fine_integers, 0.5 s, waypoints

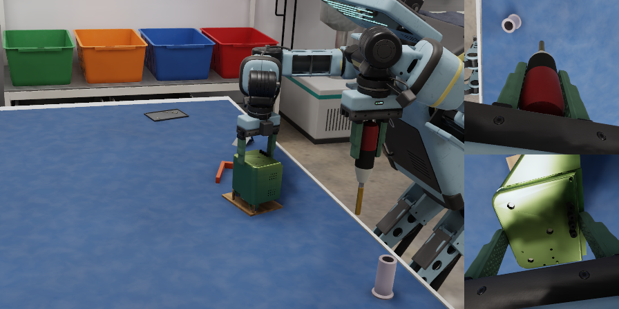R 531 -16 147, 1 -1 -100, -96 -27 -1, 88. L 498 477 354, 0 0 -100, 100 -1 0, 37. Base. Camera 1150 1507 807, -32 -87 -37, -95 32 5
53093,-1616,14653,-24997,19017,-225,8763,49832,47692,35391,-22357,-22039,19,3684,0,0,0

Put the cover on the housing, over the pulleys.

53010,-1675,14653,-24985,19014,-244,9863,49809,47668,35521,-22357,-22039,14,0,-2,-8,0
